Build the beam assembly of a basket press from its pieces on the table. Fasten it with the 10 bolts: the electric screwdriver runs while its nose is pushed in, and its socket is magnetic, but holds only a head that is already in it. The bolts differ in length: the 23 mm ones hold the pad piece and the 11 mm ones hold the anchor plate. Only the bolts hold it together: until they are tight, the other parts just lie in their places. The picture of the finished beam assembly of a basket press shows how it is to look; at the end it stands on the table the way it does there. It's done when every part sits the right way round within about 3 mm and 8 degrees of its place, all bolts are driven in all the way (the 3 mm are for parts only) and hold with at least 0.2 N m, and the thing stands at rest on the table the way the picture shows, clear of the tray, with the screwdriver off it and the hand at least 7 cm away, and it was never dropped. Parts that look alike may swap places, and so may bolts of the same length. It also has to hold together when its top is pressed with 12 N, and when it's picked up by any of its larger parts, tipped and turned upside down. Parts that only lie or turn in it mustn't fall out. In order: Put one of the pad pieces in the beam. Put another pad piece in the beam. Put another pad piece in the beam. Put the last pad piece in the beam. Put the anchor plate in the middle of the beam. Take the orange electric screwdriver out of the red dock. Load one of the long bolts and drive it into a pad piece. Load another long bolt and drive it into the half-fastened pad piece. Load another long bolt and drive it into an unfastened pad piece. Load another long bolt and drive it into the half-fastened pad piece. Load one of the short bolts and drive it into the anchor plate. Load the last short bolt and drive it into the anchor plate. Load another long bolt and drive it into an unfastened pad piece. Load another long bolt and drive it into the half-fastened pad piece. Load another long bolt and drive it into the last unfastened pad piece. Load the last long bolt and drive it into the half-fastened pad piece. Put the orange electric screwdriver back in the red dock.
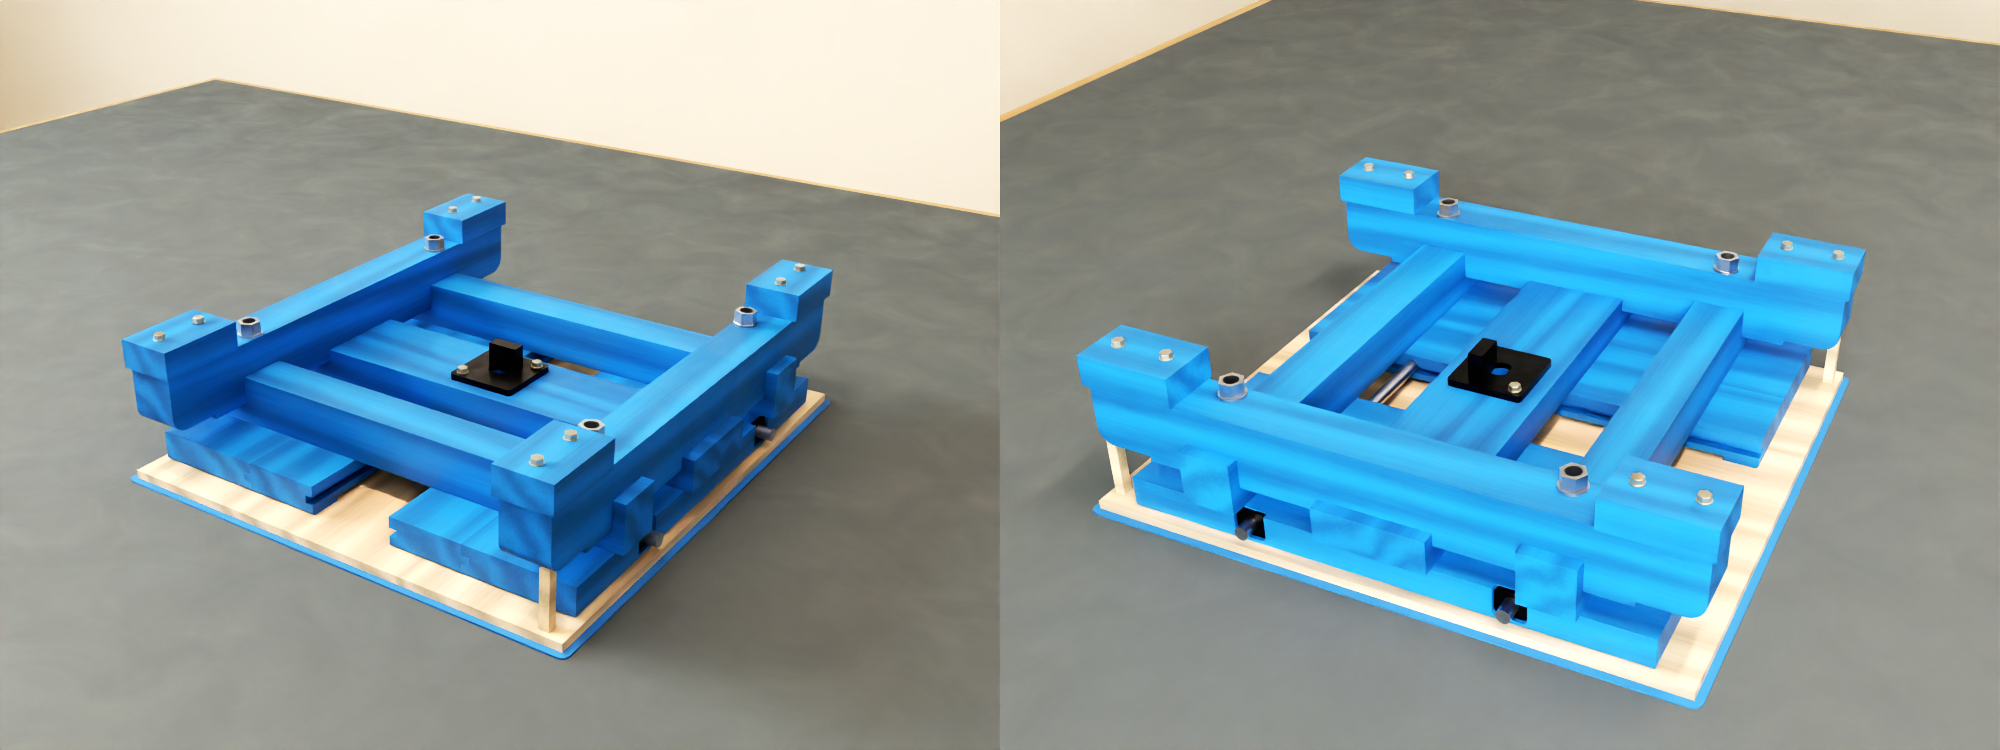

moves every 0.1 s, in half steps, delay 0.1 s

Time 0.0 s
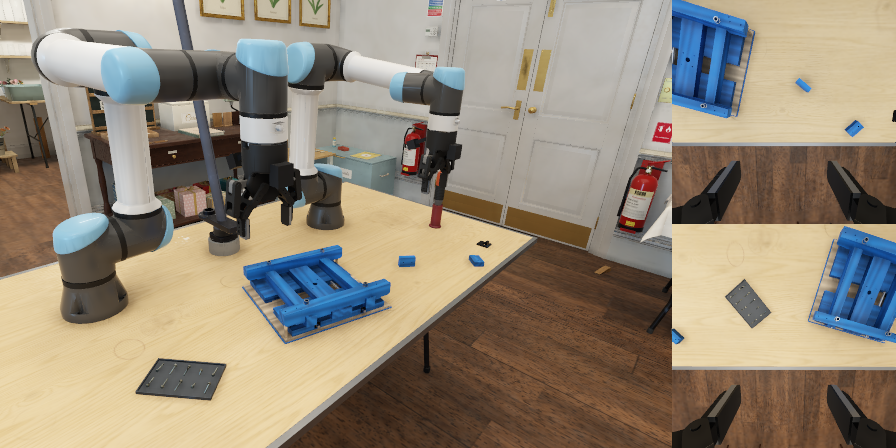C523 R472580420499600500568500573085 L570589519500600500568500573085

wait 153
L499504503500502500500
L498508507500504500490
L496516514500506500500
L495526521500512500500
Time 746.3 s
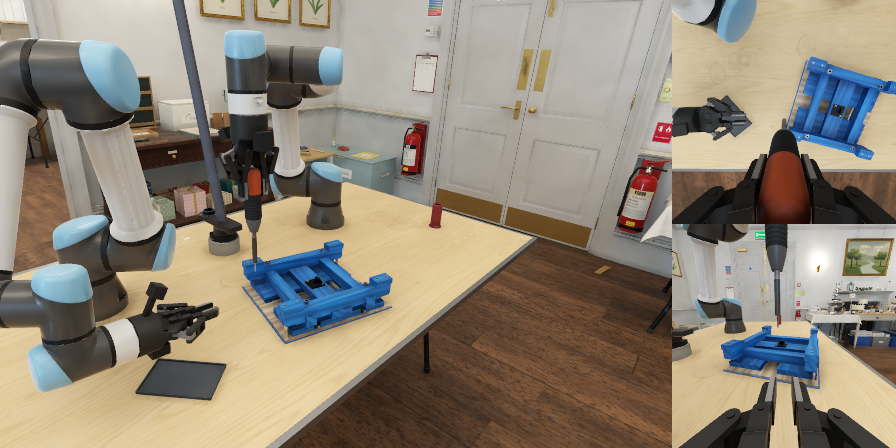C523 R438633435568510573573500432016 L462574466502600498568501573036

L552484586
R500500500 L555490589
L556492586
L556494586
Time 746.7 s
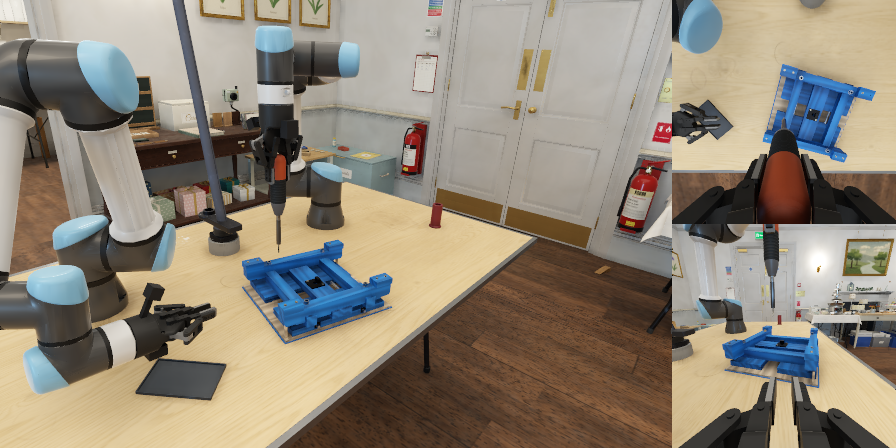C523 R438633435567509573573501432016 L473572485501600498568501573036

L557496588
L557498588
L554500587
L552504588
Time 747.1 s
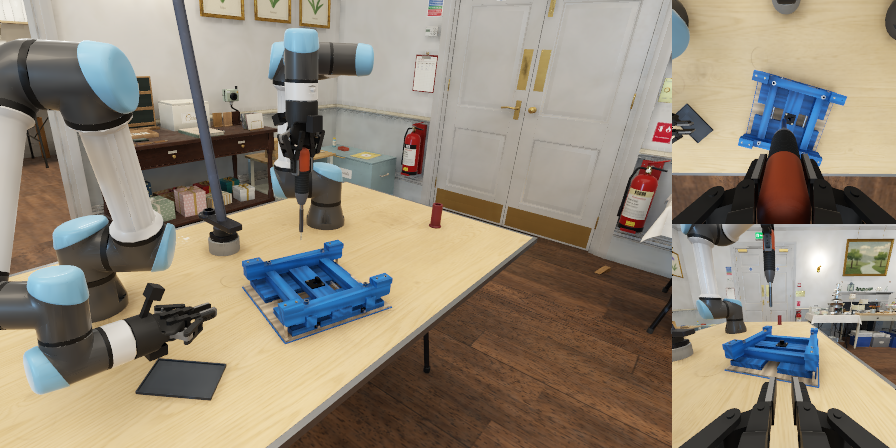C523 R438633435567509573573500432016 L485572504501600497568501573036

L554508587
L556512586
L553516585
L550520580
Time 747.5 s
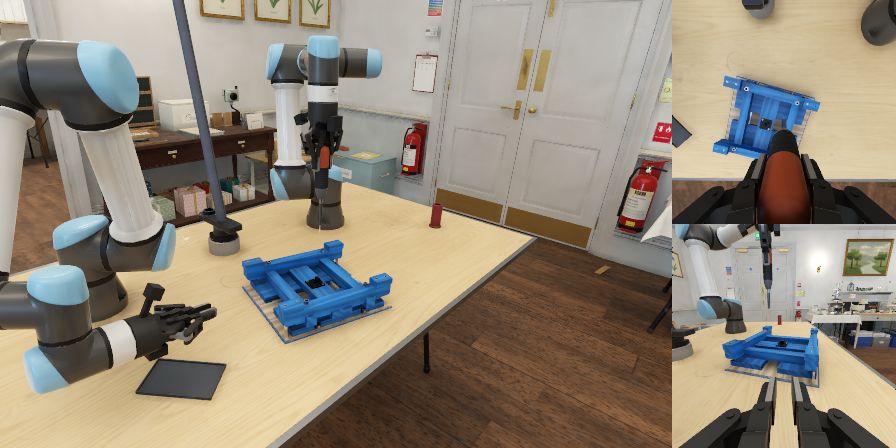C523 R438633435567509573573500432016 L496576523501600497568501573036

L548528576
L542534566
L533538550
L523538534
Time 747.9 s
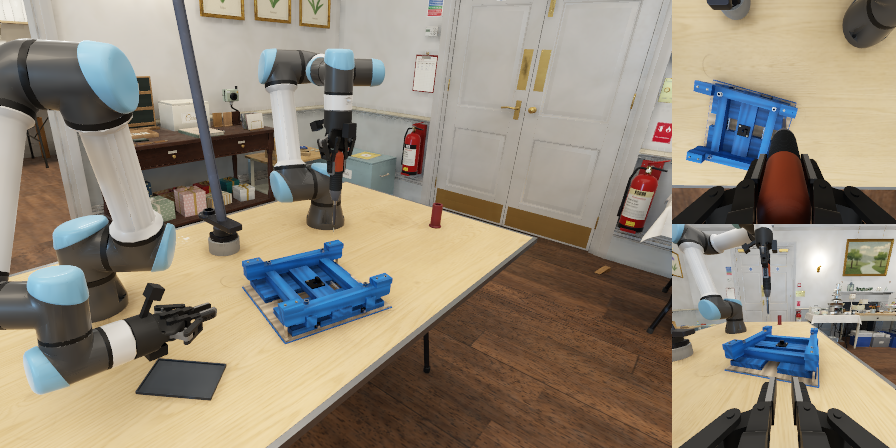C523 R438633435568509573573500432016 L505583537501600498568501573036

L511534519
L505526509502500499500
L501514502
L499506498
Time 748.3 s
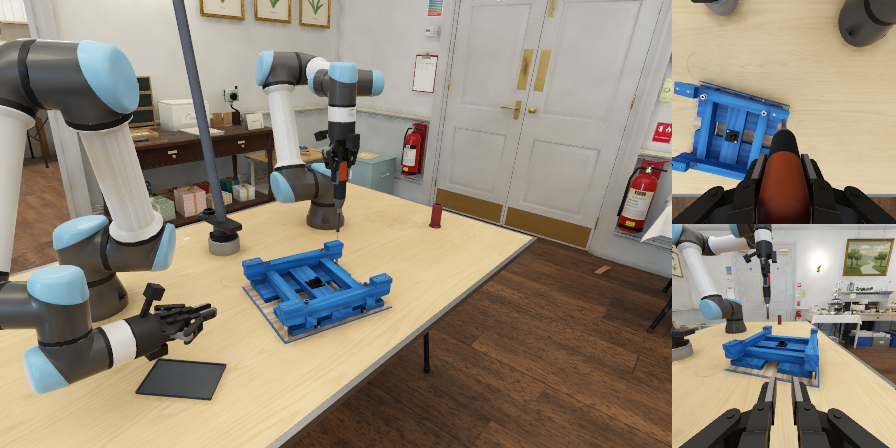C523 R438633435567510573574500432016 L507590540502600499568500573036

L499500498
hold
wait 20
L502502499
L503506501
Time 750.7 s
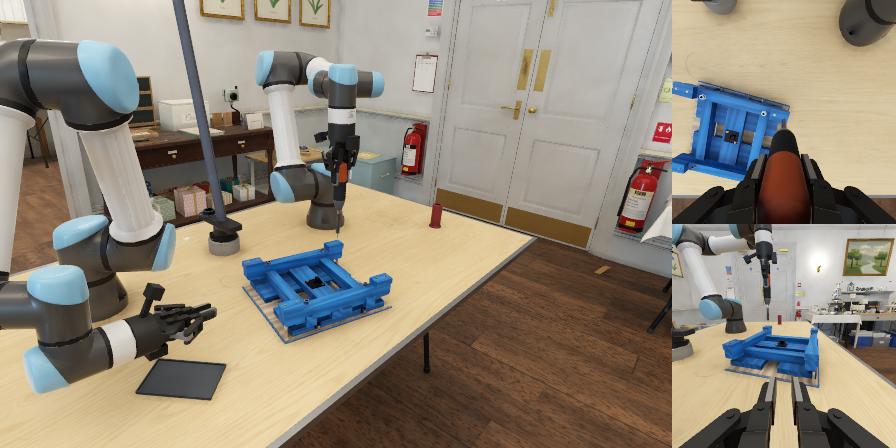C523 R438633435567510573574500432016 L507590540502600498568500573036

L503506501
L500506500
L500510500
L500512500
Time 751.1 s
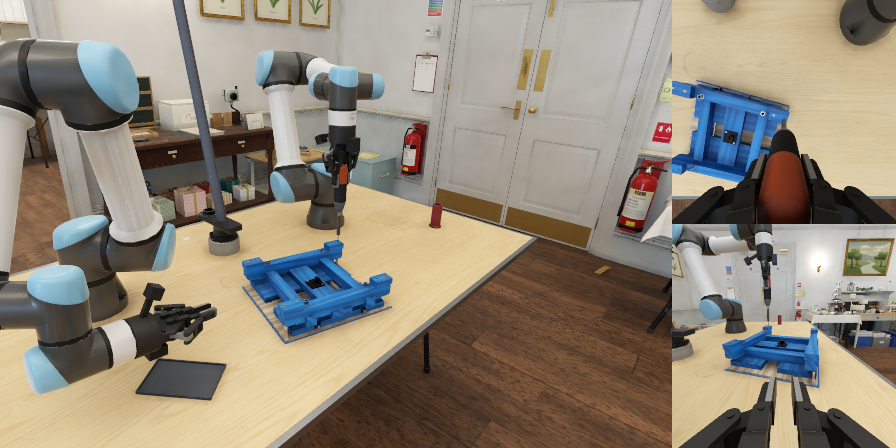C523 R438633435567510573574500432016 L507592540502600498568500573036

L500514500
L500516500
L500516500
L500514500
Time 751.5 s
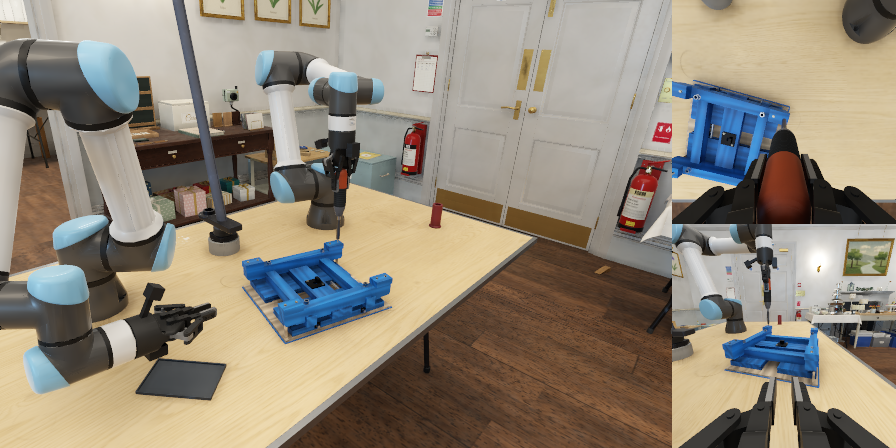C523 R438633435567510573574500432016 L507596540501600498568500573036

L500514500
L502512499
L502508499
L503506501
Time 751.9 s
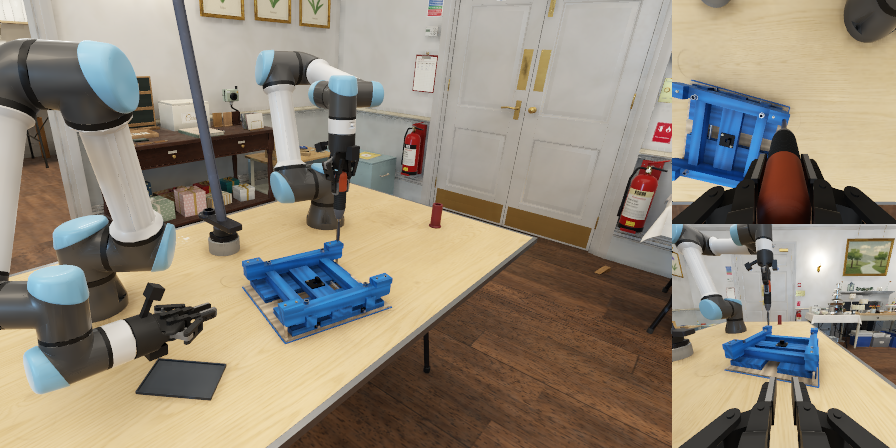C523 R438633435567510573574500432016 L507597540501600499568500573036

L501508504
L499508504
L497508503
L496508501
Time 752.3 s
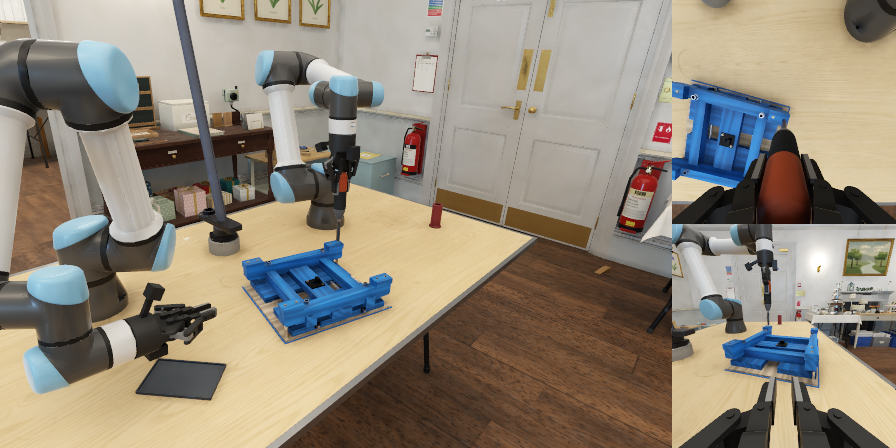C523 R438633435567510573574500432016 L507597540501600498568501573036

L498510501
L497510499
L499510498
L501508497
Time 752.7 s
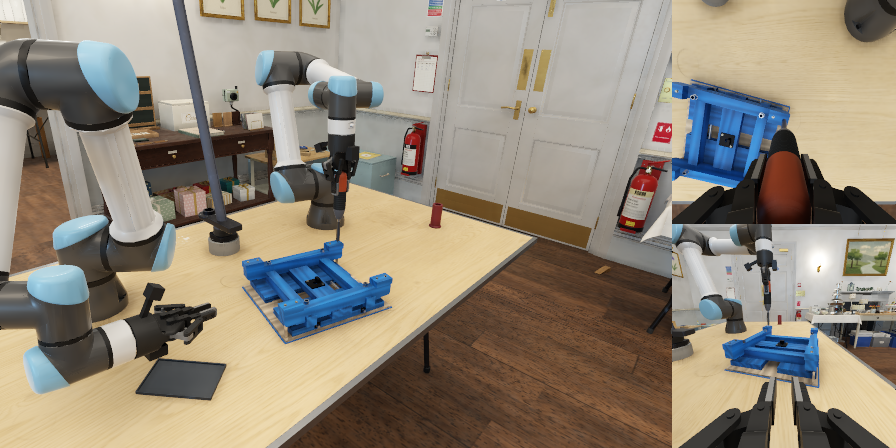C523 R438633435567510573574500432016 L507597540502600498568500573036

L503508501
L501510502
hold
hold
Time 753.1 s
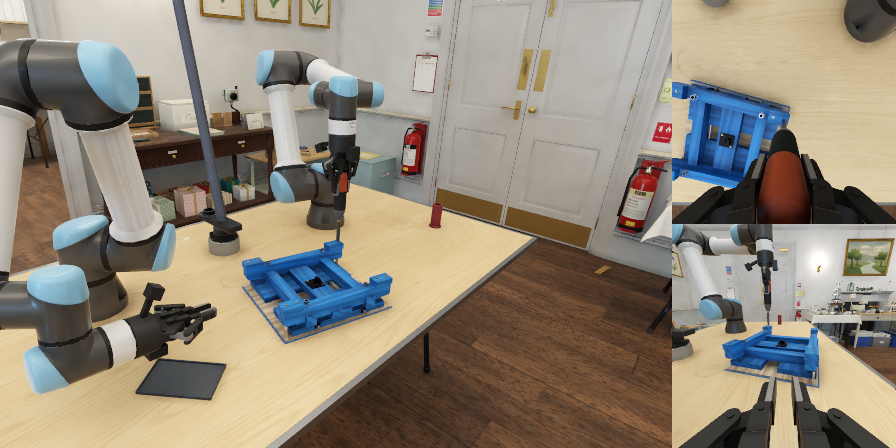C523 R438633435567510573574500432016 L507597540502600498568500573036

hold
hold
hold
hold
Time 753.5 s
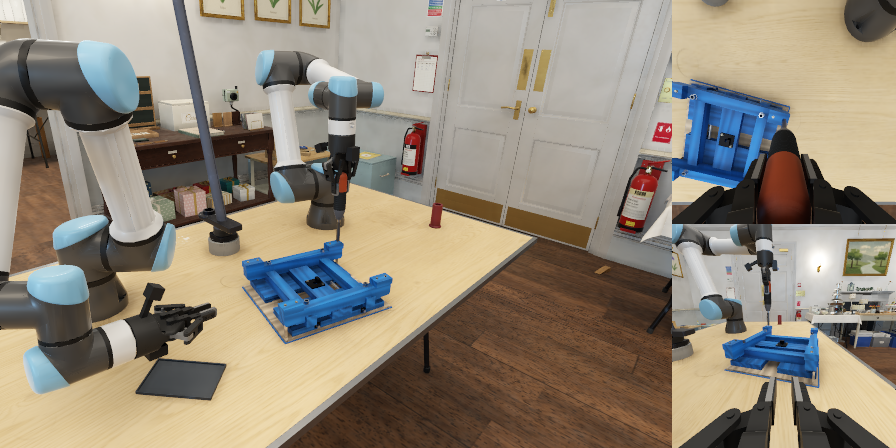C523 R438633435567510573574500432016 L507598540502600498568500573036

hold
L499510503
hold
hold
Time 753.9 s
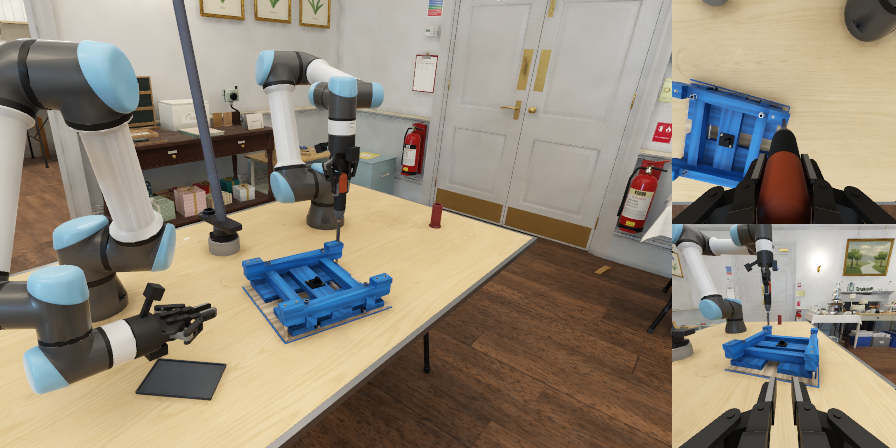C523 R438633435567510573574500432016 L507598540502600498568500573036

hold
hold
hold
hold
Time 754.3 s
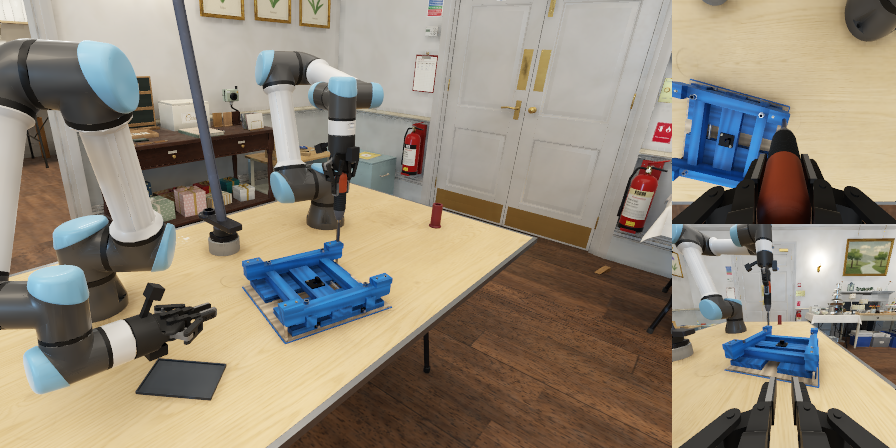C523 R438633435567510573574500432016 L507598540502600498568500573036

L501510502
hold
hold
hold
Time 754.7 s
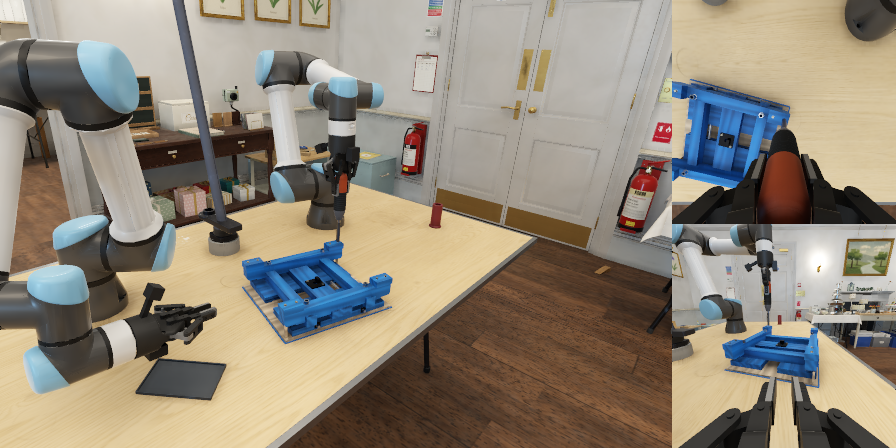C523 R438633435567510573574500432016 L507598540502600498568500573036

hold
L498510501
hold
hold
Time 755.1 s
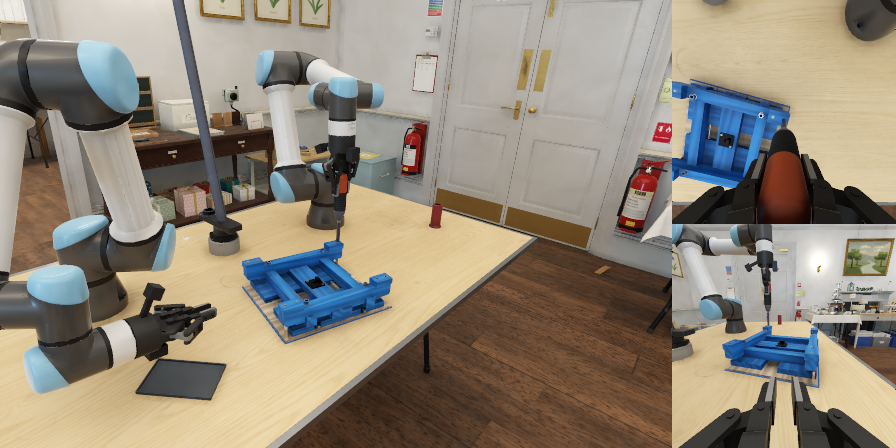C523 R438633435567510573574500432016 L507598540502600498568500573036

hold
hold
L499510503
hold
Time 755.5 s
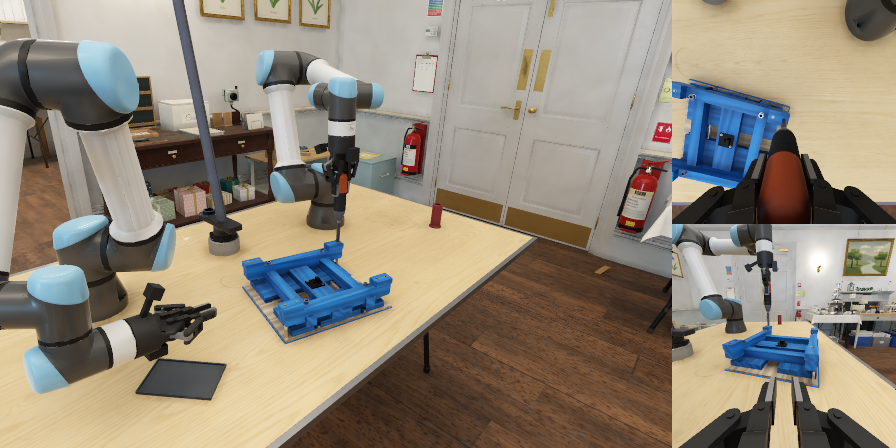C523 R438633435567510573574500432016 L507598540502600498568500573036

hold
hold
hold
hold
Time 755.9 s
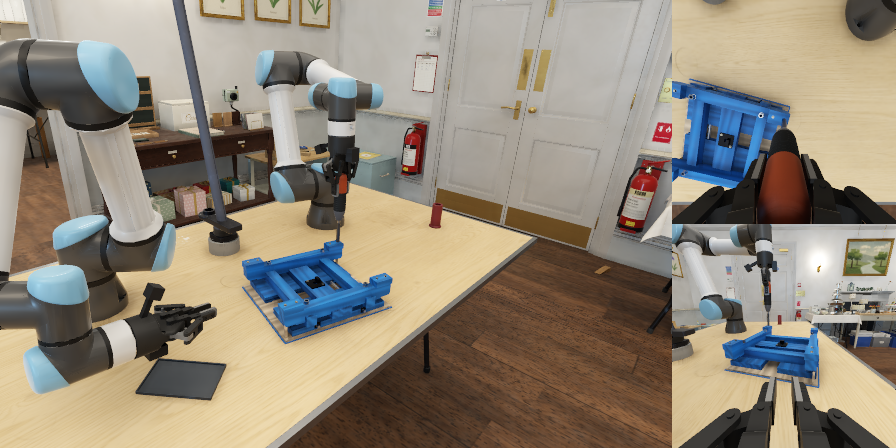C523 R438633435567510573574500432016 L507598540502600498568500573036

L500510500
hold
hold
hold
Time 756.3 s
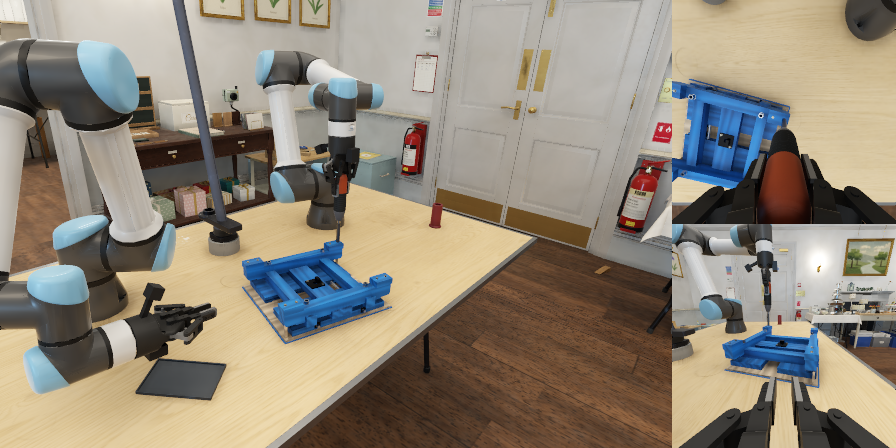C523 R438633435567510573574500432016 L507599540502600498568500573036

hold
hold
L499510503
hold
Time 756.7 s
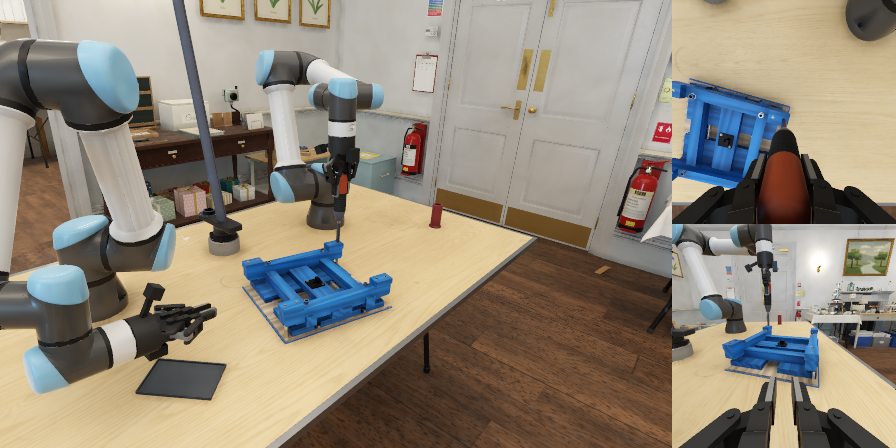C523 R438633435567510573574500432016 L507599540502600498567500574036

hold
hold
hold
hold
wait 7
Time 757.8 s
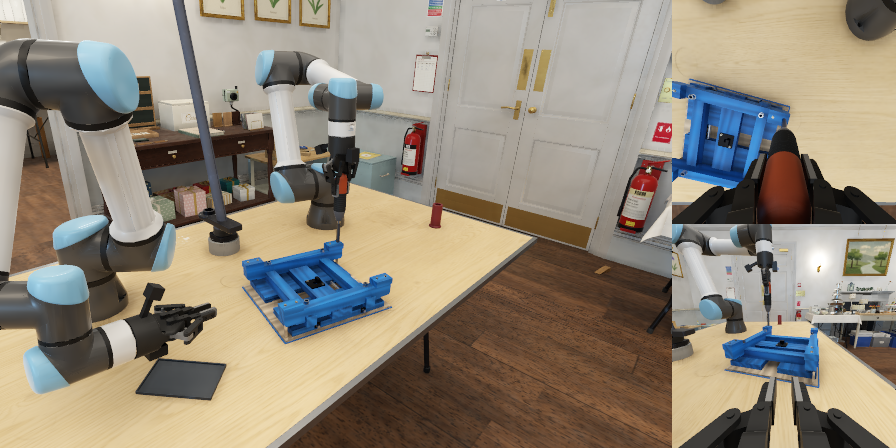C523 R438633435567510573574500432016 L507599540502600498568500573036

hold
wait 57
L498508501
L498504501
L501492504
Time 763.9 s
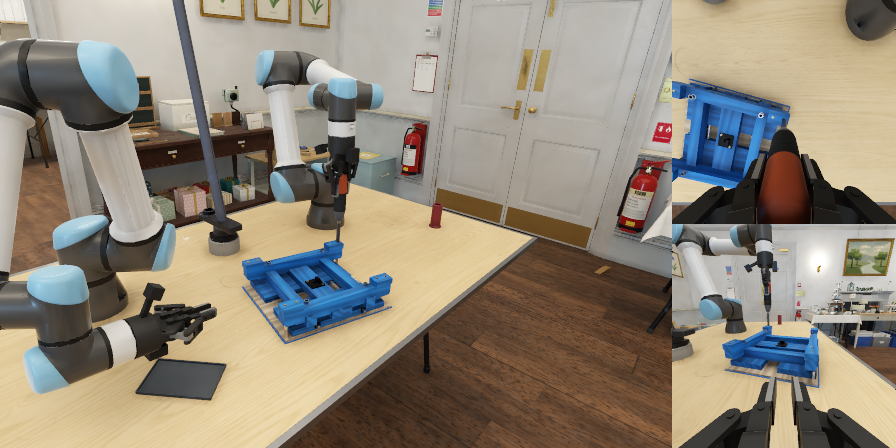C523 R438633435567510573574500432016 L507598540502600498568500573036

L505478509501498502500
L515464518502494499500
L529450528502492499500
L544450540500490500500
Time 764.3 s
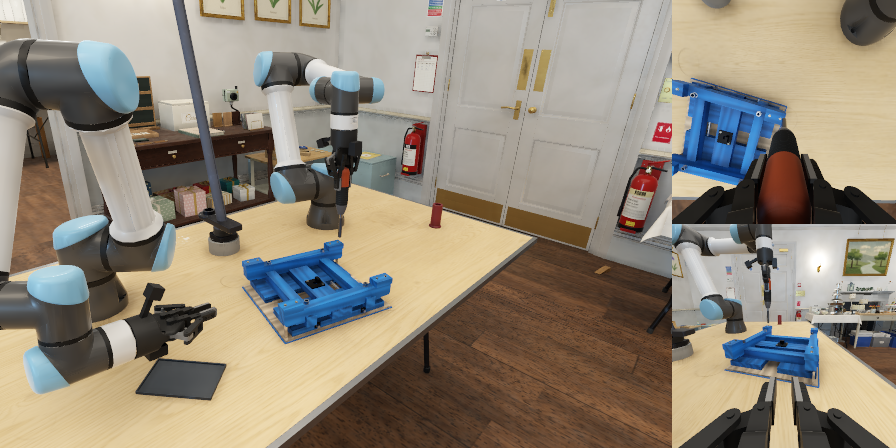C523 R438633435567509573574500432016 L511592543502600498565500576036

L557456554502488499500
L568464561502486499500
L574472565502486499500
L575480567502486499500
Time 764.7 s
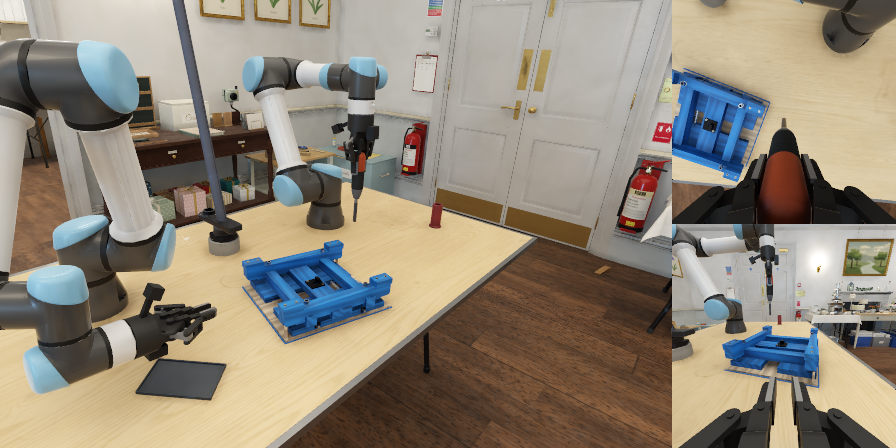C523 R438633435568509573573500432016 L524584556501600498558501582036

L576482571501484497500
L577486573501484497500
L576488571502486499500
L578490570502486499500
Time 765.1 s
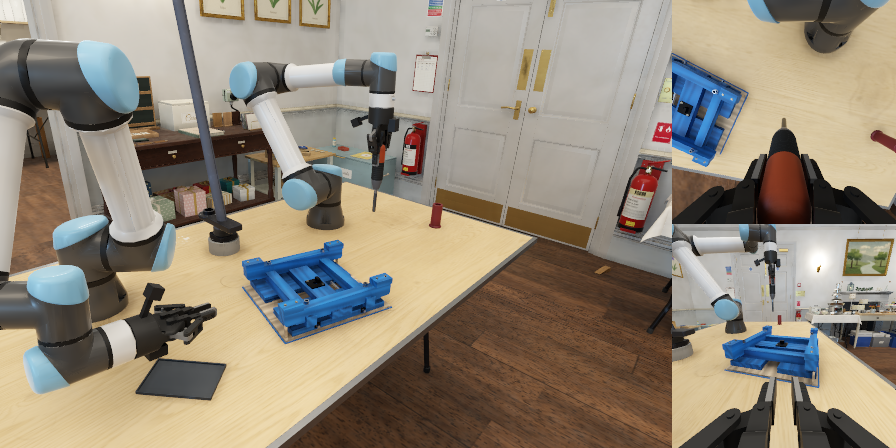C523 R438633435568509573573500432016 L540582571502600498549501587036

L578492572502484499500
L577494573502484499500
L575496569502486499500
L577498568502486499500
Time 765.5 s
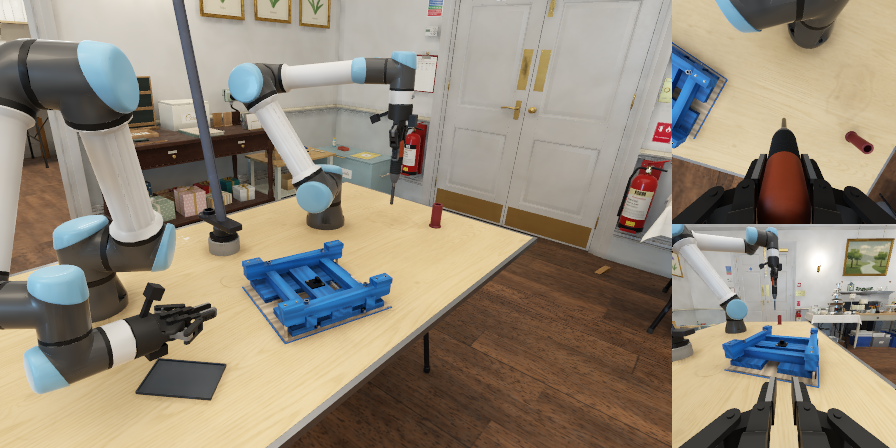C523 R438633435567510573573500432016 L557581587502600498538501592036

L575498569502484499500
L578498570501484497500
L576500571501486497500
L573504570502486499500
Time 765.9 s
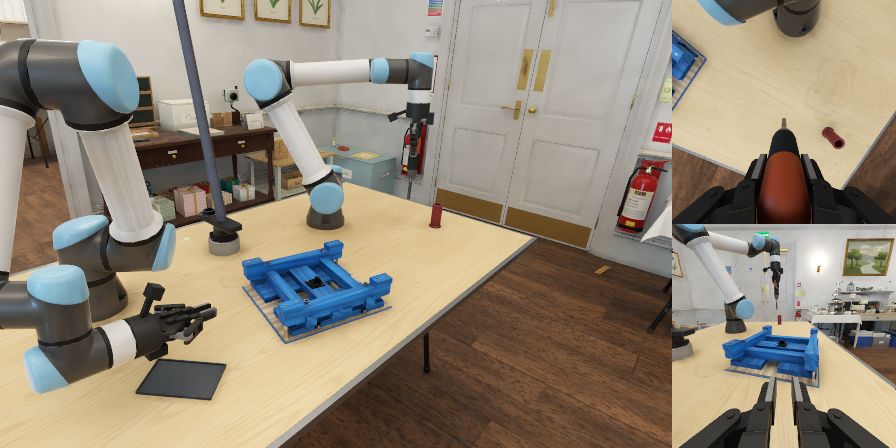C523 R438633435567510573573500432016 L573581602502600498528501596036

L576506571502486499500
L575508569502486499500
L573512570501484497500
L573518568501484497500
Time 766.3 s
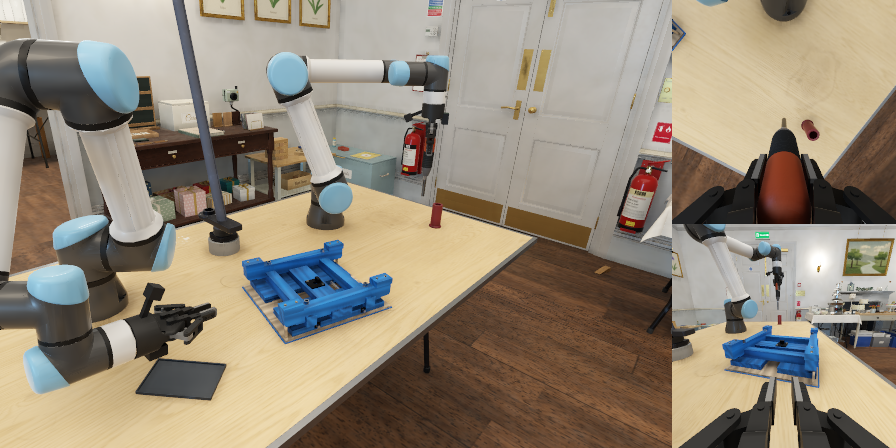C523 R438633435567510573574500432016 L589583617503600499517500599036

L571526564500486500500
L564540556500488500500
L550556546501488497500
L532568529501492497500
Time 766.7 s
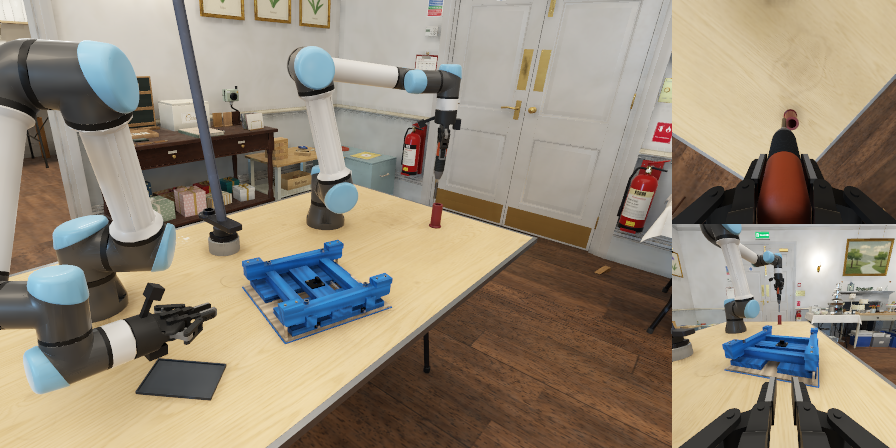C523 R438633435567510573574500432016 L603592630503600499507501600036

L517578517502496499500
L508576506502498499500
L502568499
L499554498
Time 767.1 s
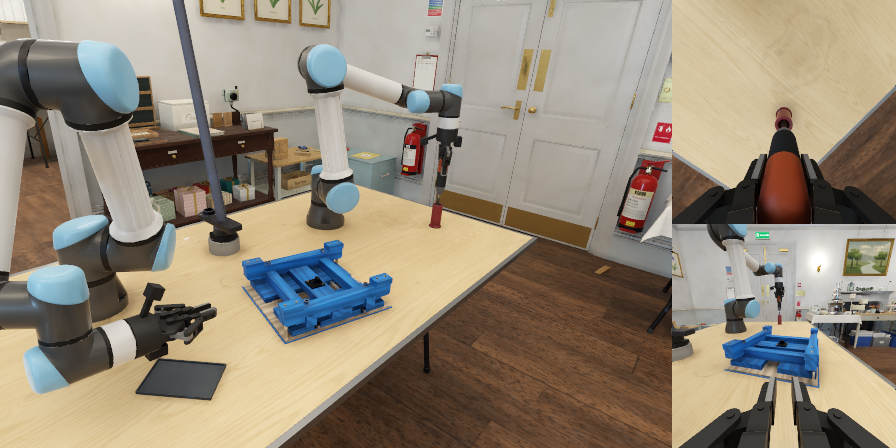C523 R438633435567510573574500432016 L605609632502600500505500600036

L499540498
L500526500
L500514500
L500506500
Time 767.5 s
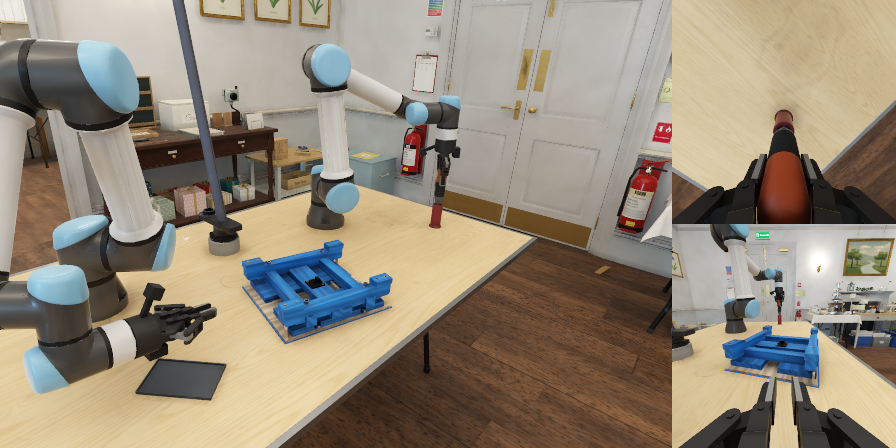C523 R438633435567510573574500432016 L605616632503600500505500600036

hold
hold
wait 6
L499500498
L499502498498500501500
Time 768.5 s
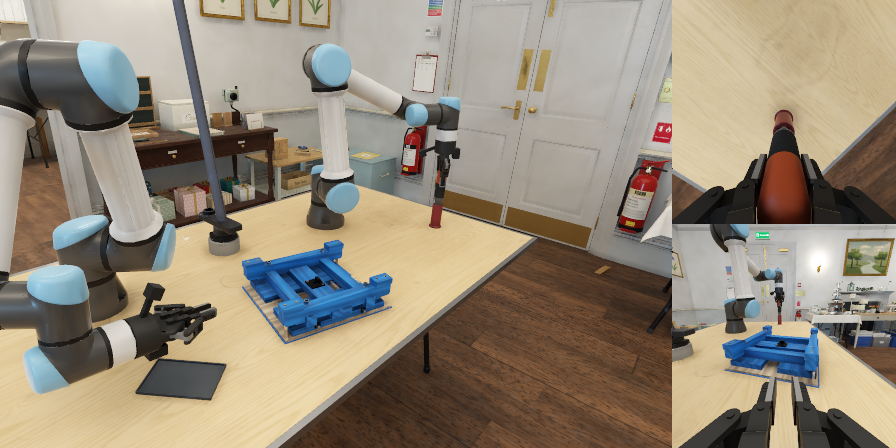C523 R438633435567510573574500432016 L605616632503600500505500600036

L500504500
L500506500
L500506500
L500506500
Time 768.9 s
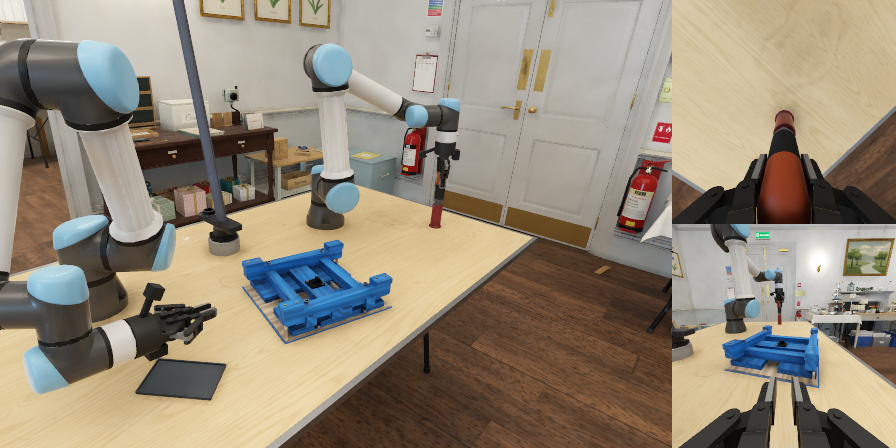C523 R438633435567510573574500432016 L605618632503600500505500600036

hold
L499504498
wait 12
L499502498
L500500500
L500500500500500500534
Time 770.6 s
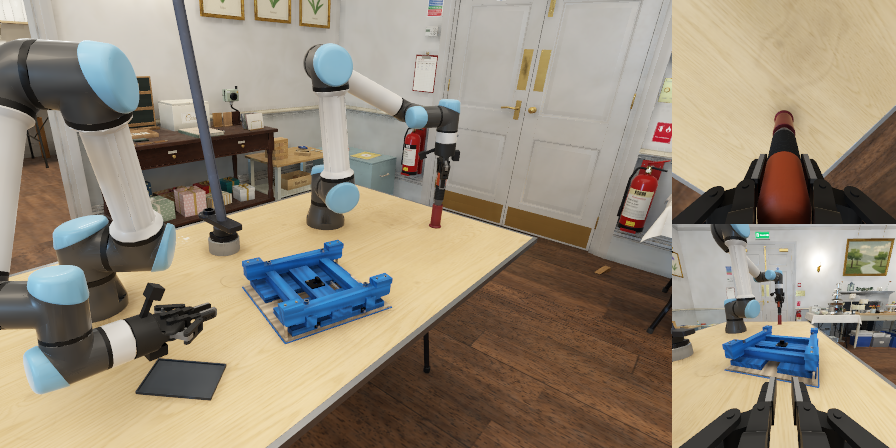C523 R438633435567510573574500432016 L605618632503600500505500600036

hold
hold
hold
hold
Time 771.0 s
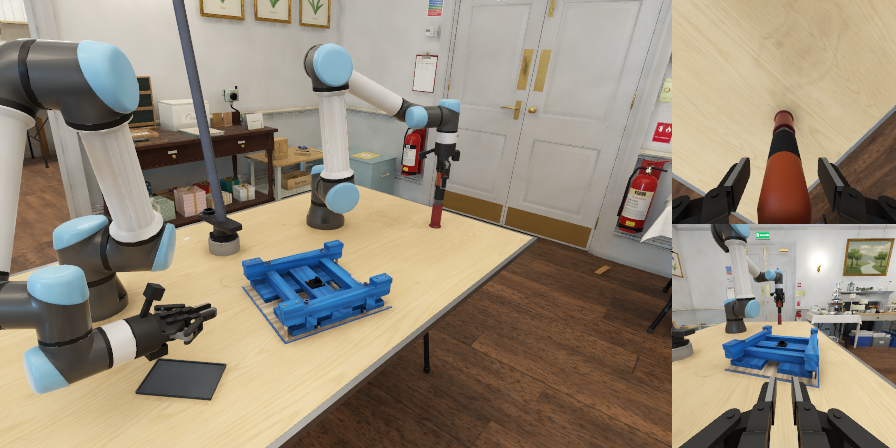C523 R438633435567510573574500432016 L605618632503600500505500600070

hold
L500496500
L500490500
L500476500
L498462501
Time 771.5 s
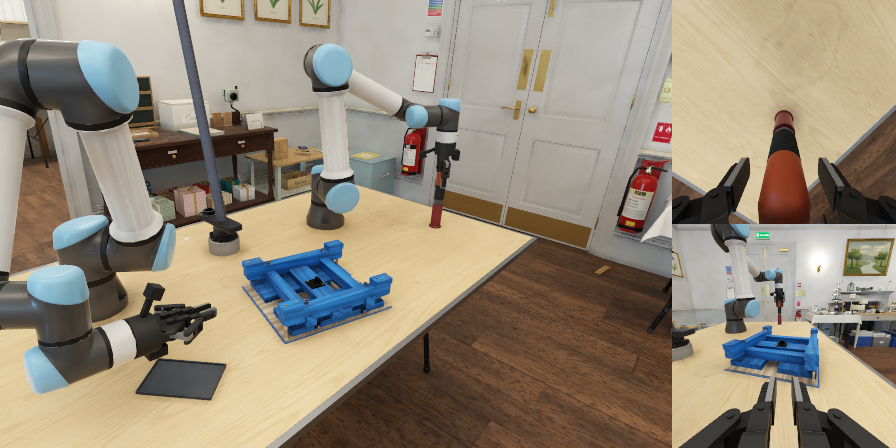C523 R438633435567510573574500432016 L605617632503600500505500600070

L498450501
L497448499
L499448498
L500450500
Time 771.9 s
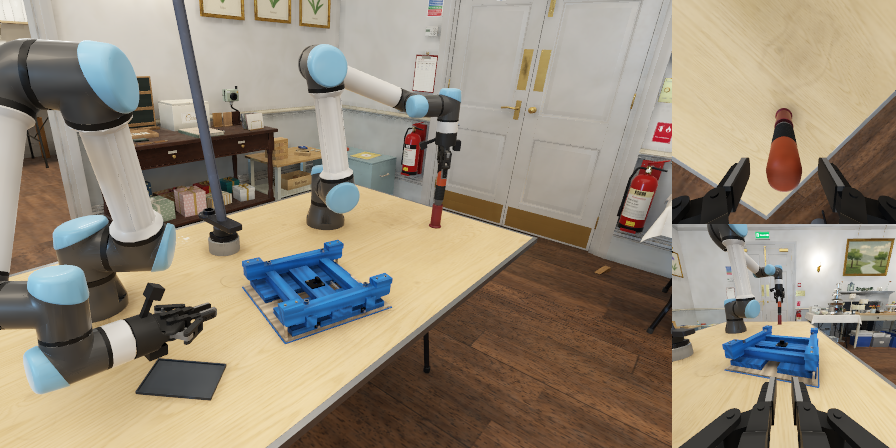C523 R438633435567510573574500432016 L605606632503600500505500600070

L500456500
L500468500
L500482500
hold
